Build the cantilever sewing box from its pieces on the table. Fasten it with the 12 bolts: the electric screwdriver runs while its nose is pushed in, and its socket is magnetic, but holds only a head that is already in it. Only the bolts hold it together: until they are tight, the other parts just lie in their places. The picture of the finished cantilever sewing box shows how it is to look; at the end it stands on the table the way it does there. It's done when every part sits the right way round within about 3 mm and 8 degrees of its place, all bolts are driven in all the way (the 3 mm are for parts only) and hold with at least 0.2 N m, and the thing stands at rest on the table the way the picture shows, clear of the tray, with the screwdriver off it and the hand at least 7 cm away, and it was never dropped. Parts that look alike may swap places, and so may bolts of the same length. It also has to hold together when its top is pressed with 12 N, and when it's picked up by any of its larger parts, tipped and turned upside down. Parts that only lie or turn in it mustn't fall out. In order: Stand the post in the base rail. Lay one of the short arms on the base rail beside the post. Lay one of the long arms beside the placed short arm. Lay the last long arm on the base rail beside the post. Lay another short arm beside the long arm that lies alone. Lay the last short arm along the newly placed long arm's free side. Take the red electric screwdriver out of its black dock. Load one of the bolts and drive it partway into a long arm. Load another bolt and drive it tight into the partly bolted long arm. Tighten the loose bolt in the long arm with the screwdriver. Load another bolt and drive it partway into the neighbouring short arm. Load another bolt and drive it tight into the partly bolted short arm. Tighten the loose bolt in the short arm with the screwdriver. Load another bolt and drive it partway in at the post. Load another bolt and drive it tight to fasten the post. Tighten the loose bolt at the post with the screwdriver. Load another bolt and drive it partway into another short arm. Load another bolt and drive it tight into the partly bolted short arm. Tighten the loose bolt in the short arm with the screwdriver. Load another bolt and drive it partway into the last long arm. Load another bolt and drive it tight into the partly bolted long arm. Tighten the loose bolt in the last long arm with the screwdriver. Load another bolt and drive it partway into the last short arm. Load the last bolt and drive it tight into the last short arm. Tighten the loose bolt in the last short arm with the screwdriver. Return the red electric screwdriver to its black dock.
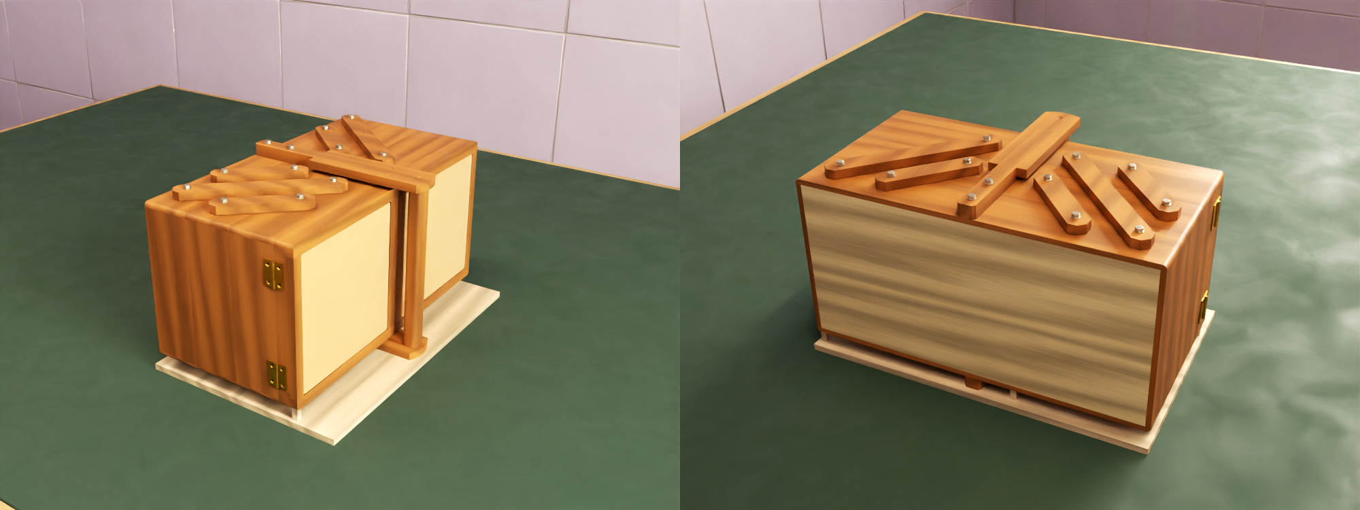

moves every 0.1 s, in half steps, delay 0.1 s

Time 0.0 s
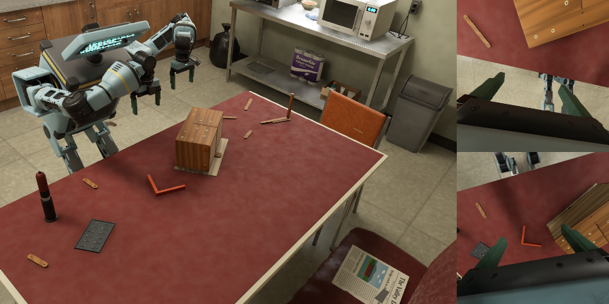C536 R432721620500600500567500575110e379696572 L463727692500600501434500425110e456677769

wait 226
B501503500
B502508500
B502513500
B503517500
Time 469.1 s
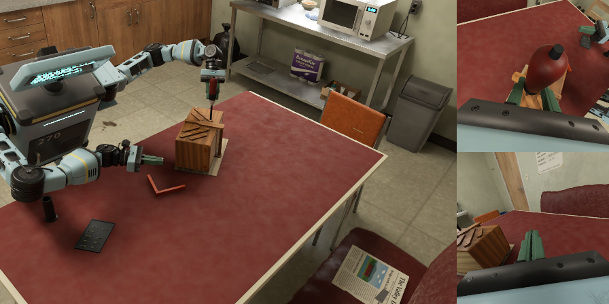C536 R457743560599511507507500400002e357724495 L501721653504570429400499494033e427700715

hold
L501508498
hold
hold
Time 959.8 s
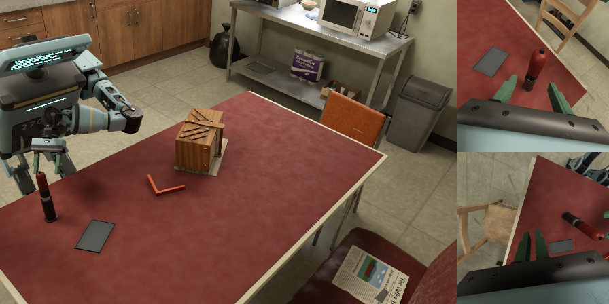C536 R328727486500600500516500599011e256699497 L351749536505567426400500493064e415730612

done
